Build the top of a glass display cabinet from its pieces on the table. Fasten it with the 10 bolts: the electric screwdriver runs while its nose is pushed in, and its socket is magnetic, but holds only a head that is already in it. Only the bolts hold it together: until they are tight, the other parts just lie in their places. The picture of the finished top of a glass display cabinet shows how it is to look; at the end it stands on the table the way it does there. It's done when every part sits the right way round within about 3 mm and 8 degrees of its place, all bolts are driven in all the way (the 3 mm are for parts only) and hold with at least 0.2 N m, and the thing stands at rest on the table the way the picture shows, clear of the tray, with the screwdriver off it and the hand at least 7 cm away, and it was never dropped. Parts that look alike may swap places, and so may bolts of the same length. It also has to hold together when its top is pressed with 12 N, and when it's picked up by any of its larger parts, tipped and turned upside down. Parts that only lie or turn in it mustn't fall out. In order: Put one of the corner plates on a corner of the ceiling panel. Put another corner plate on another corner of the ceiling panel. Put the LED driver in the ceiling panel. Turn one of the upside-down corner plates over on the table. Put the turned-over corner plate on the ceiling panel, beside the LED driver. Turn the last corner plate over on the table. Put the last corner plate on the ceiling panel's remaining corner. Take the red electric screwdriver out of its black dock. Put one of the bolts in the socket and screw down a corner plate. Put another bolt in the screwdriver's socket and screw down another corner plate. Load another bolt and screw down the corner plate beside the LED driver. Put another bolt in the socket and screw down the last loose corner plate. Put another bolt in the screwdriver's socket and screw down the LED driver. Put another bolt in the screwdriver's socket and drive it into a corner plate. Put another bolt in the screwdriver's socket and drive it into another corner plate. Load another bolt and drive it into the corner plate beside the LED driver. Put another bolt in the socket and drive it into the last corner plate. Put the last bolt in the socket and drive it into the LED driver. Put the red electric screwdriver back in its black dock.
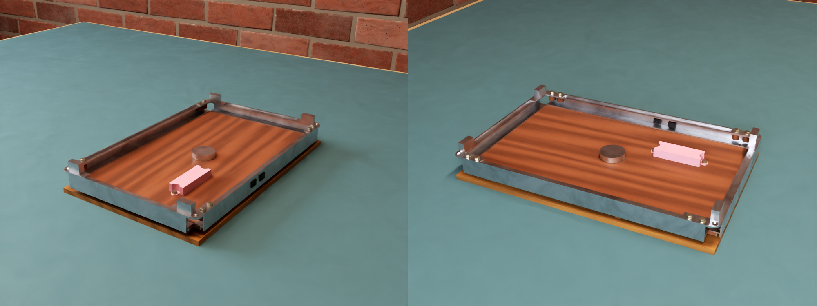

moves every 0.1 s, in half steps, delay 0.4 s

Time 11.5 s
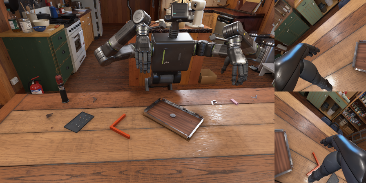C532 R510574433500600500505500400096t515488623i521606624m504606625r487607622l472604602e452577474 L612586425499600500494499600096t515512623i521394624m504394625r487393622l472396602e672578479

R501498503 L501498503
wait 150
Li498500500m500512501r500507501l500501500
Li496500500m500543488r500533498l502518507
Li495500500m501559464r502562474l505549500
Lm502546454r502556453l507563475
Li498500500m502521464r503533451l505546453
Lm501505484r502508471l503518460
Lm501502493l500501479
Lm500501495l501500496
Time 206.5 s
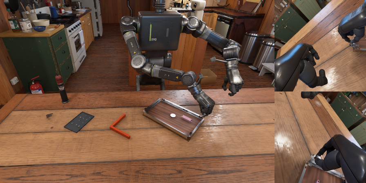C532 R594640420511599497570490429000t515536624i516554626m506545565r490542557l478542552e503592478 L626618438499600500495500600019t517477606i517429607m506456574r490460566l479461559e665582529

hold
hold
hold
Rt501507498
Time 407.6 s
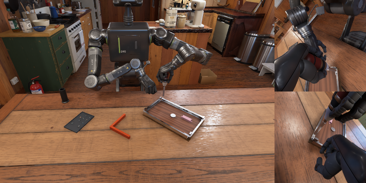C532 R521644476507600506572500430004t518533606i518561608m506544574r490540566l479539559e427626480 L543617471502600501595498470026t515475624i524434625m506434625r490457556l478458551e612592513

hold
Lt503471489
hold
L499498502
L497502501
L497504501
L497504501
Li497514496
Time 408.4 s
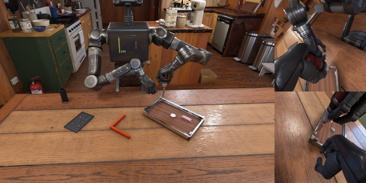C532 R521644476507600506572500430004t518533606i518561608m506544574r490540566l479539559e427626480 L543618471502600501595498470026t515475624i524434625m506434625r490457556l478458551e612593514

hold
L499500502
hold
L497498501
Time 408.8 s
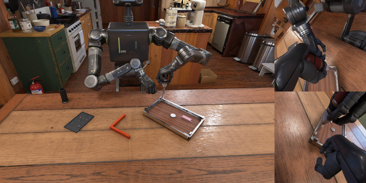C532 R521644477507600506572500430004t518533606i518561608m506544574r490540566l479539559e427626480 L543619471502600501595498470026t515475624i524434625m506434625r490457556l478458551e612593514

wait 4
Le495514502
hold
hold
hold
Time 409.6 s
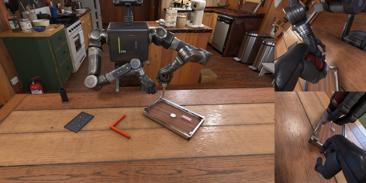C532 R521644477507600506572500430004t518533606i518561608m506544574r490540566l479539559e428626480 L543619471502600501595498470026t515475624i523434625m506434625r490457556l478458551e612593514

hold
hold
L500498500
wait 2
L497498501
hold
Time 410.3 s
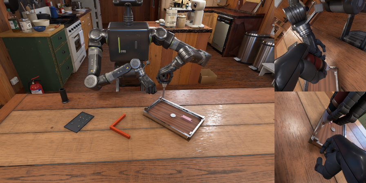C532 R521644477507600506572500430004t518533606i518561608m506544574r490540566l479539559e427626480 L543619471502600501595498470026t515475624i523434625m506434625r490457556l478458551e611595514

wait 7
Lt502471490
hold
hold
hold
L497498501
hold
L495498502
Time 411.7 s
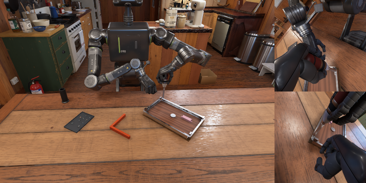C532 R521644476507600506572500430004t518533606i518561608m506544574r490540566l479539559e427626480 L543619471502600501595498470026t514475624i523434625m506434625r490457556l478458551e611595514

hold
L495500502
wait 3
L499498502
hold
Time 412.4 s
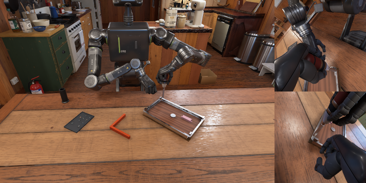C532 R521644476507600506572500430004t518533606i518561608m506544574r490540566l479539559e427626480 L542619471502600501595498470026t514475624i523434625m506434625r490457556l478458551e611595514

hold
hold
hold
Le494514499
hold
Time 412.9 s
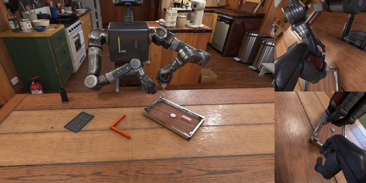C532 R521644476507600506572500430004t518533606i518561608m506544574r490540566l479539559e427626480 L543620471502600501595498470026t514475624i523434625m506434625r490457556l478458551e611595514

L497498501
hold
L497498501
L497498501
hold
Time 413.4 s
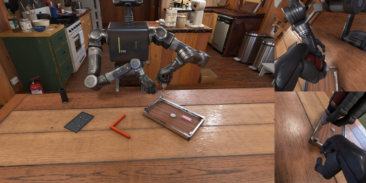C532 R521644476507600506572500430004t518533606i518561608m506544574r490540566l479539559e427626480 L543620471502600501595498470026t514475624i523434625m506434625r490457556l478458551e610597514

L497498501
hold
L497500501
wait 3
L500498500
hold
hold
L497498501
hold
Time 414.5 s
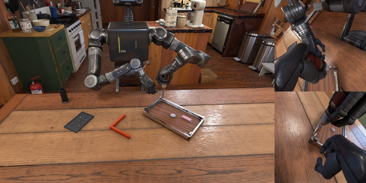C532 R521644477507600506572500430004t518533606i518561608m506544574r490540566l479539559e427626480 L542620471502600501595498470026t514475624i523434625m506434625r490457556l478458551e610597514

hold
hold
L497500501
L497504501
L497506501
L497508501
L498508499500502500500
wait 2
